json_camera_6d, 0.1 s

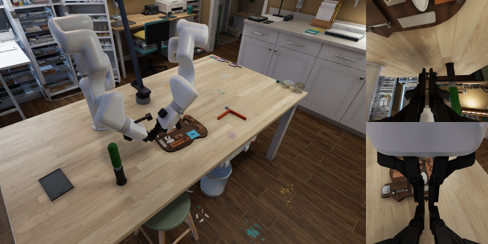R -166 73 1044, 63 37 68, 42 58 -70, 8. L -135 47 1042, -66 72 21, 41 59 -70, 6. Camera 826, 2 -78 -63
{"right": {"position": [-0.166, 0.073, 1.044], "rotation": [0.659, -0.722, -0.212, 0.415, 0.584, -0.698], "gripper": 0.008}, "left": {"position": [-0.135, 0.047, 1.042], "rotation": [0.623, 0.374, 0.687, 0.415, 0.587, -0.695], "gripper": 0.006}}

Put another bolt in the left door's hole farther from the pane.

{"right": {"position": [-0.167, 0.072, 1.043], "rotation": [0.658, -0.722, -0.214, 0.413, 0.584, -0.698], "gripper": 0.010}, "left": {"position": [-0.136, 0.047, 1.042], "rotation": [0.622, 0.375, 0.688, 0.414, 0.588, -0.695], "gripper": 0.000}}
